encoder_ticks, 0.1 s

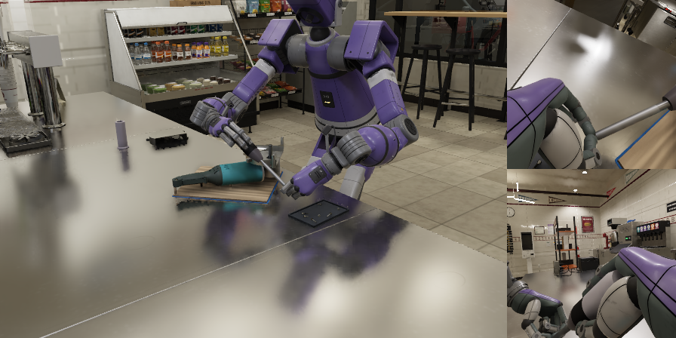R joints 78 12 -36 68 97 -49 -22, 617 94 177, -13 79 -59, 71 49 50, 29, tips 15 23 124, 24 67 126, 6 68 124, -10 43 56. L joints 59 35 -13 77 79 -66 22, 598 210 69, -11 -80 -59, -98 -2 21, 0, tips 17 -39 106, 19 -51 108, 6 -45 63, -10 -43 56. Torso joints 377. Base. Camera 1572 925 572, -72 -61 -34, -64 77 -2
2933,2179,1639,2825,3151,1495,1799,29,15,23,124,24,67,126,6,68,124,-10,43,56,2723,2449,1896,2919,2942,1301,2303,0,17,-39,106,19,-51,108,6,-45,63,-10,-43,56,377,0,0,2048

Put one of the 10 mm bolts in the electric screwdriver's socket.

2931,2179,1638,2827,3150,1497,1800,14,19,53,114,21,50,120,6,57,120,-10,44,55,2723,2448,1895,2922,2941,1302,2306,0,17,-36,106,19,-52,108,6,-44,63,-10,-42,57,377,0,0,2048
